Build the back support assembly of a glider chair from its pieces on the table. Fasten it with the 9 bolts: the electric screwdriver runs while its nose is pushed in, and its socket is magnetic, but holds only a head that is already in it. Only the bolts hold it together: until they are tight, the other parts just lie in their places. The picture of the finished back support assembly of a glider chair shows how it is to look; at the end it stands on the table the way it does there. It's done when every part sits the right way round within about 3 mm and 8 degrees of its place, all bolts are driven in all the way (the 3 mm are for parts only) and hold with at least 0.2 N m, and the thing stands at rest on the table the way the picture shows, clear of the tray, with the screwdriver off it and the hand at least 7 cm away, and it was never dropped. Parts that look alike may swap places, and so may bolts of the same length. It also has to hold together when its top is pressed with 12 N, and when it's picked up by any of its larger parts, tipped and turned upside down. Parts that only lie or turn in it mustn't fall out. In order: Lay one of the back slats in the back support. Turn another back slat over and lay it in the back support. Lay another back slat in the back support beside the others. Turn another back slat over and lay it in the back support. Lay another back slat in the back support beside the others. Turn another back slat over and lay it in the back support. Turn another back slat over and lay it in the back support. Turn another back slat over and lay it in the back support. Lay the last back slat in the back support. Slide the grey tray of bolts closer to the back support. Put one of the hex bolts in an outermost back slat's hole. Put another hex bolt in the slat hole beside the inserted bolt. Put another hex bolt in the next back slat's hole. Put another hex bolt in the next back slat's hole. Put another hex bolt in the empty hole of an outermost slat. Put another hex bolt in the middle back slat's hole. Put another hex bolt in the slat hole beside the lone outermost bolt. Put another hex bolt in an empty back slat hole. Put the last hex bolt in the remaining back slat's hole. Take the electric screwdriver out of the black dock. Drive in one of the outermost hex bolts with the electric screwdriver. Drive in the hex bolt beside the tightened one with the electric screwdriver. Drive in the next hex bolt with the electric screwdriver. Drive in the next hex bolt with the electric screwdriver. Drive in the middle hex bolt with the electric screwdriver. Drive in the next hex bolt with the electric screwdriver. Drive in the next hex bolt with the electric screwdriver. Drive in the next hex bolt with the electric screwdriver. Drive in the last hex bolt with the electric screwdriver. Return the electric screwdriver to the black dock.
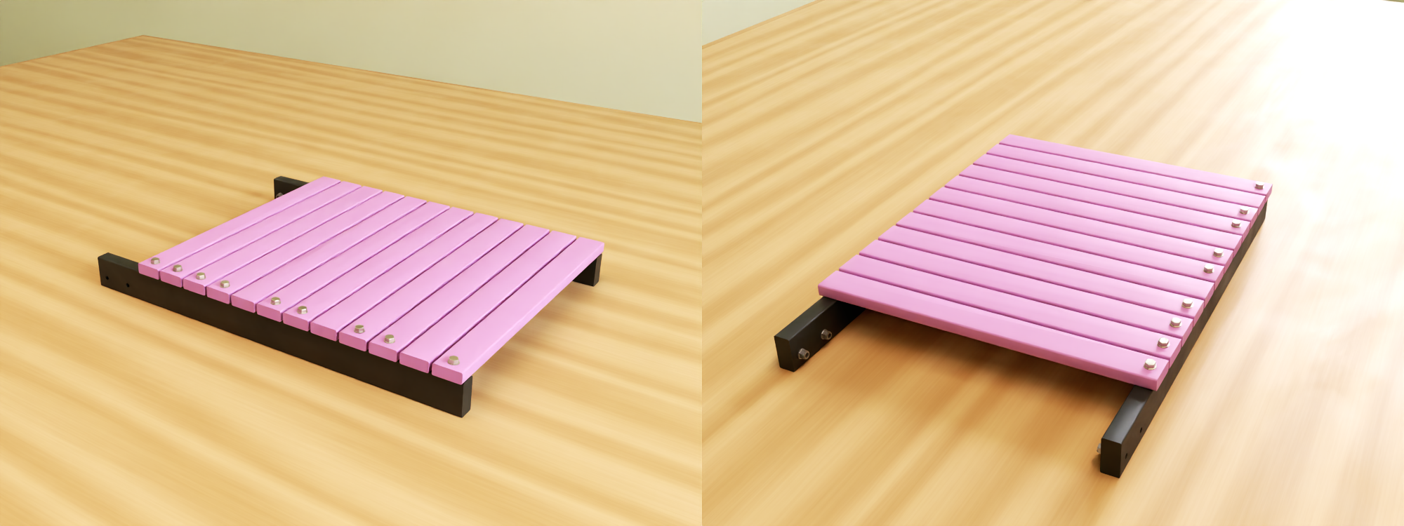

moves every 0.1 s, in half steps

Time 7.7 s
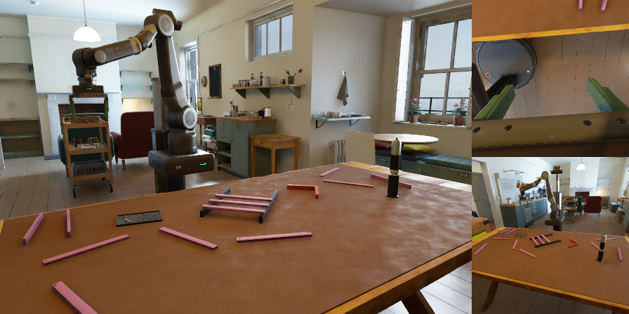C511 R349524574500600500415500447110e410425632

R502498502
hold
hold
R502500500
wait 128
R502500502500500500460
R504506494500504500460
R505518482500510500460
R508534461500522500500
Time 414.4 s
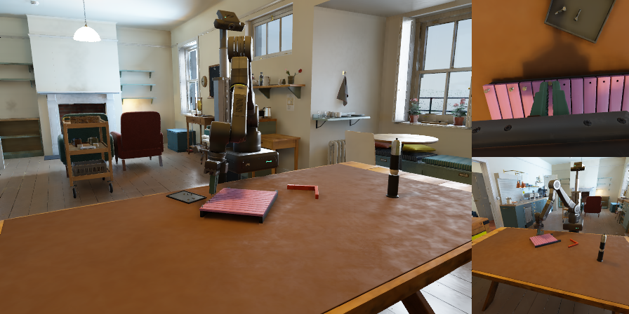C511 R471594546487599501528503596006e500457589

R512504501
R512504499
R506502500
R502502502
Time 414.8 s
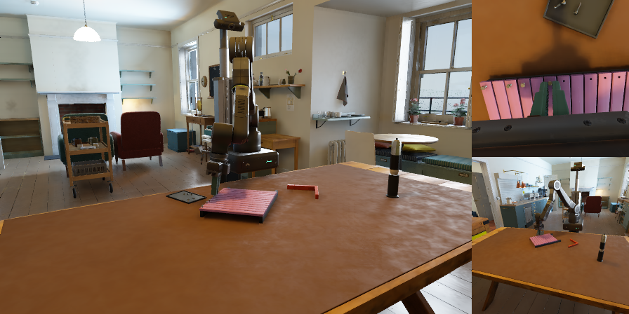C511 R473595545487599501528503596006e501458588

R502502502
R502502502
R500502502
hold
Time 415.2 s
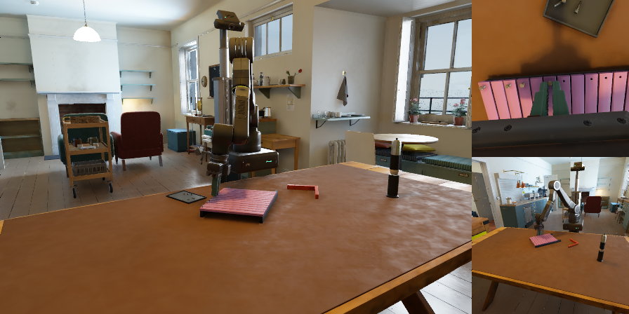C511 R474596545487599501528503596006e501458587

R498500502
R498502502500502502500
R498502502500502506500
R500502500503500512500
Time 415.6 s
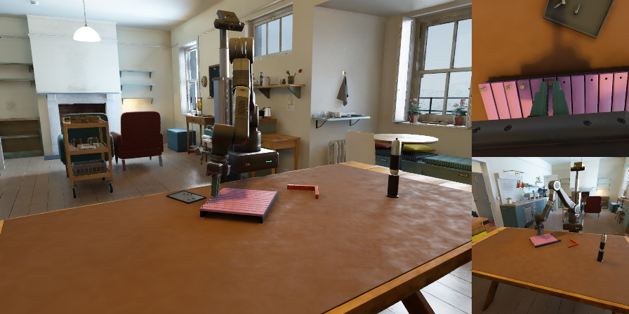C511 R473596545485599501529503596006e502459587

R502502500505500520500
R504500502507500524500
R502500502505500524500
R502500502505500522500
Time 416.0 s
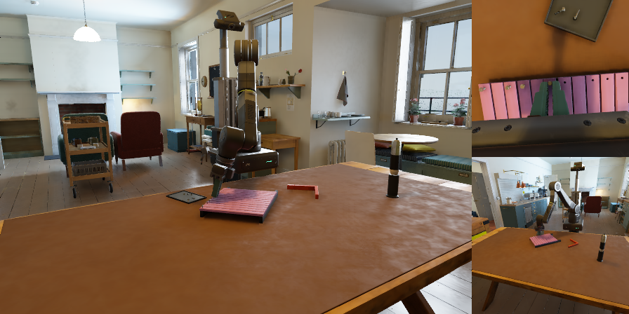C511 R473597545470595506529503596006e507461584

R504500502505500522500
R504500502505500520500
R504500502505500516500
R502500502503498510500
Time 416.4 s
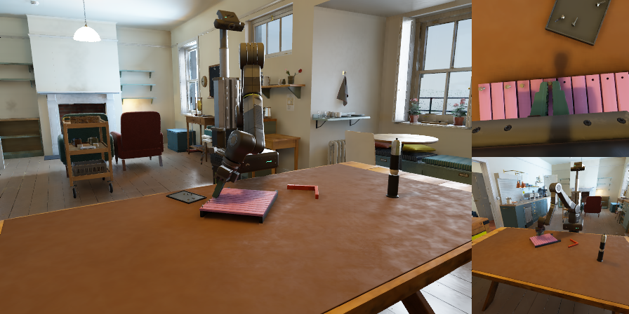C511 R474597545456589510528503596006e511465582

hold
hold
hold
hold
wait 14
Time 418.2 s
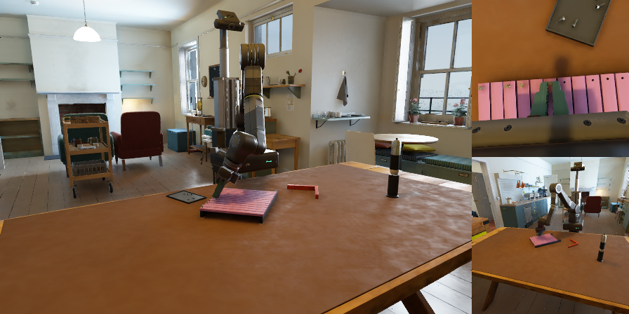C511 R474597545455589510527503596006e512465582

R502500502500502498515
R502500502500502498506
R502498502500500500500
hold
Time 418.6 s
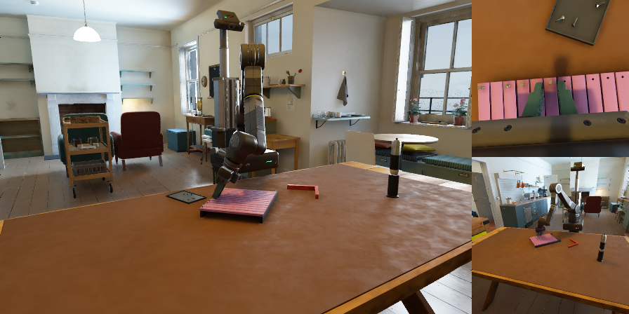C511 R474597545455589511528503596021e512465581

hold
hold
hold
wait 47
R500496504
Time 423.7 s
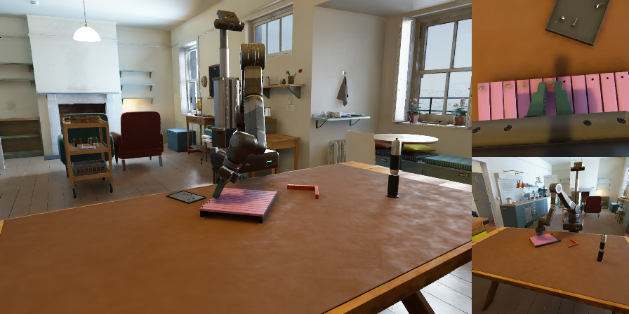C511 R474597545455589511528503596012e512465581

R498488506498502498500
R494478508498504492507
R489478517499512478500
R485486525500522464500
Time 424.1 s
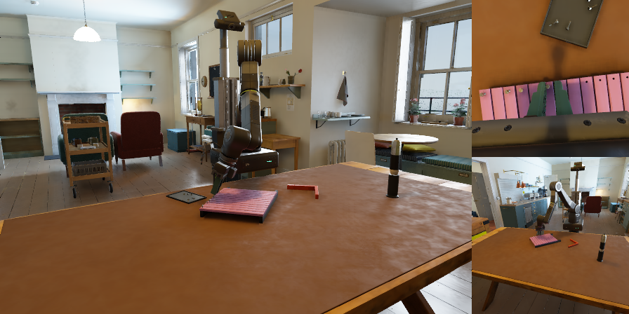C511 R472594548466593512534500594018e509461584

R480496531497528452500
R478500535493530444500
R476502536485532443500
R476502532479532443500
